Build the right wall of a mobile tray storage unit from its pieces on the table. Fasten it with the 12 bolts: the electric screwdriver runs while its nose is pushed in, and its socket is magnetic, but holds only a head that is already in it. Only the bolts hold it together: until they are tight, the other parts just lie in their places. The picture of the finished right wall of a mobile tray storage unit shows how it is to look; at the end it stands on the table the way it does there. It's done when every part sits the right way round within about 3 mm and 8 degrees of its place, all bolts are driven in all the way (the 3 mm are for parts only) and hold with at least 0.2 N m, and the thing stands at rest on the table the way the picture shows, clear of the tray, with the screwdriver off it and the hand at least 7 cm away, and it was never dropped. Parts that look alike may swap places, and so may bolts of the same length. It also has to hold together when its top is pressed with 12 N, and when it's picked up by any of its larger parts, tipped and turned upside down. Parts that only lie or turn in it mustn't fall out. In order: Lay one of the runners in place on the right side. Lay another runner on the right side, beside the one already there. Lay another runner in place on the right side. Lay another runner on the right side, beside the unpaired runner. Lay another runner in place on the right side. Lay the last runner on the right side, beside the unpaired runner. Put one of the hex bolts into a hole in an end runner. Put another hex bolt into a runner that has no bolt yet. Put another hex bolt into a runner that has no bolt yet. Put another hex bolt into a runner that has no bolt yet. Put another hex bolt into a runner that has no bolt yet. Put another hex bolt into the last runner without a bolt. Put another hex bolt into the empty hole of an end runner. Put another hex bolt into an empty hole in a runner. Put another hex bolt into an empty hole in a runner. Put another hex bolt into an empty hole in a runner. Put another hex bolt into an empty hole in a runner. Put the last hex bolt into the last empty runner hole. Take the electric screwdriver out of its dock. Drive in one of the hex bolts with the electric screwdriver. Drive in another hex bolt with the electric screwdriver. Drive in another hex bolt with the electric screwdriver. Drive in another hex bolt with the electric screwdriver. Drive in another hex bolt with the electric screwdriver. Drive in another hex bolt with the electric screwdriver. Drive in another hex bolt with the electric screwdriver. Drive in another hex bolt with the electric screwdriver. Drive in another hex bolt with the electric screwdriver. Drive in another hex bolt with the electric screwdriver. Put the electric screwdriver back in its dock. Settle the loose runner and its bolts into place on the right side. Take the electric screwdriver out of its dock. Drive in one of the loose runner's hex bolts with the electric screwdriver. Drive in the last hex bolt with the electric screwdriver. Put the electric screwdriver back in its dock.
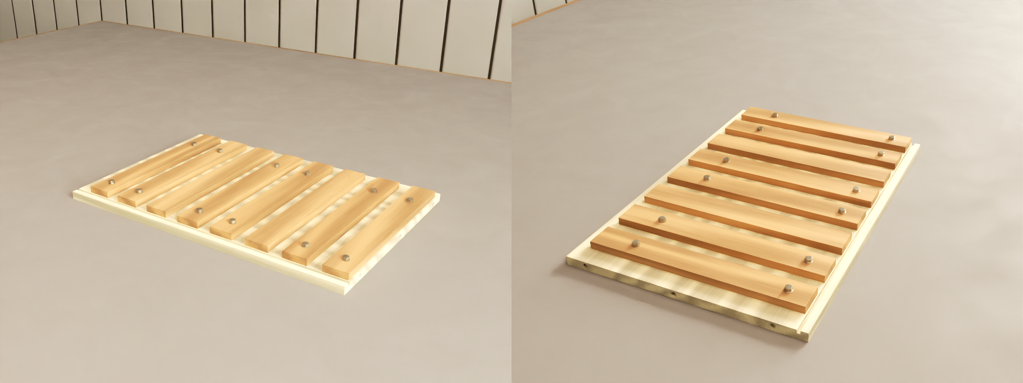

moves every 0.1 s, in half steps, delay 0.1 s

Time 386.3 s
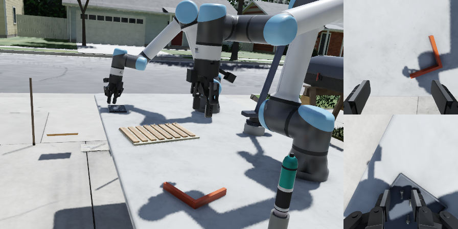C515 R420602672486599495565513575032 L523555463500600500529500404085

R499500504500512500500
R499504502500512500500
R500508500
R500510500
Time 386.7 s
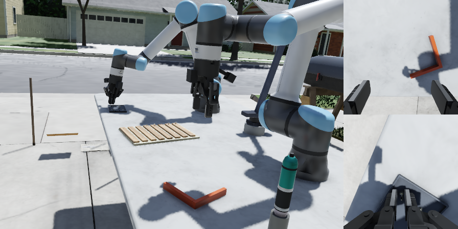C515 R420602672486599495570513570011 L523555463500600500529500404085

R499508502
R500508500
R500506500
R500504500
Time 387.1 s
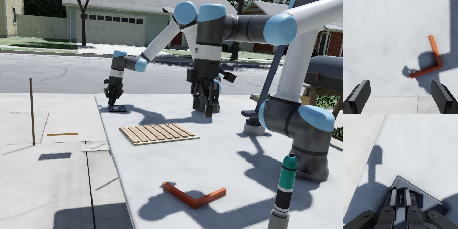C515 R420604672486599495570513570011 L523555463500600500529500404085

R500504500
R500504500
R500504500
hold
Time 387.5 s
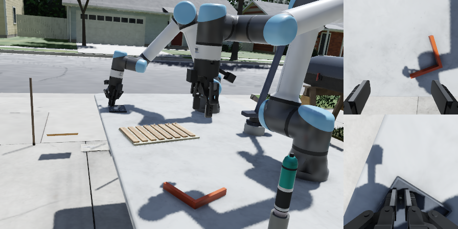C515 R420605672486599495570513570011 L523555463500600500529500404085

R500502500500500500489
hold
hold
hold
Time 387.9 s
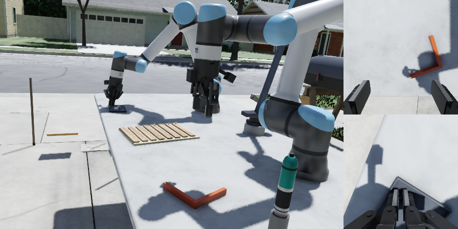C515 R420605672486599495570513570006 L523555463500600500529500404085

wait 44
R500492500
R500472500
R506456483496510494500
R517454455485530482500
R528462433479546472500
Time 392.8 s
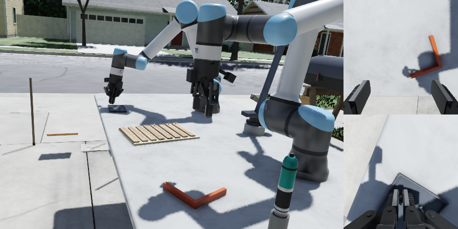C515 R420600671487599494572513568006 L523555463500600500529500404085

R531470422479552466500
R531478417481556462500
R533480416482556458500
R533482416486556458500
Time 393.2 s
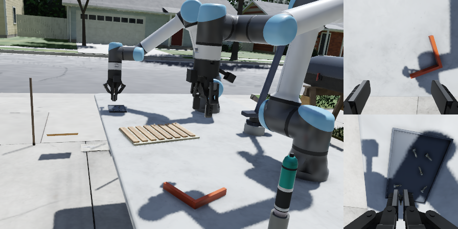C515 R426593655505598482594502534006 L523555463500600500529500404085

R532486420491556455500
R530488419494556452500
R530488419499554451500
R530490419504552449500
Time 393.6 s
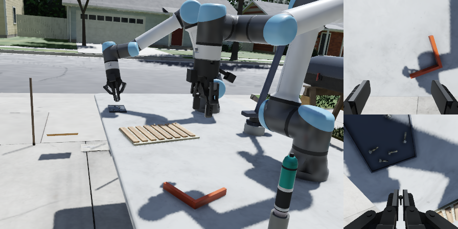C515 R433590638525592470596472494006 L523555463500600500529500404085

R530492419506552447500
R529496423510550449500
R529496423513548447500
R529498423517546449500
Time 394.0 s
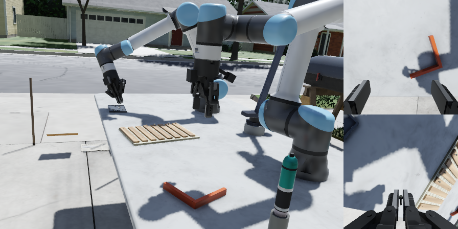C515 R440588621544581462570442458006 L523555463500600500529500404085

R528500425519544447500
R528502425522542446500
R528504427526540445500
R530506428529538444500
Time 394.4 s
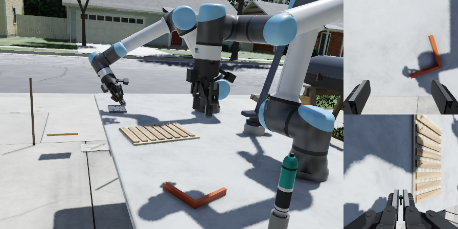C515 R446588605559568456527432431006 L523555463500600500529500404085

R529508430530536445500
R527508431532534445500
R527510431536534447500
R525510435535530450500
